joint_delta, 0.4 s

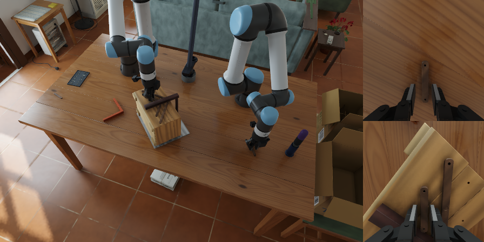R joints 28 2 108 110 90 -59, 423 -75 214, 0 0 -100, -100 5 0, 19. L joints -36 2 139 142 90 -5, 432 524 42, 1 -1 -100, -52 86 -1, 26. Camera 1204 375 1169, -57 -20 -80, -34 94 0

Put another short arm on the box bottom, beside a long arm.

L495511510520500499500
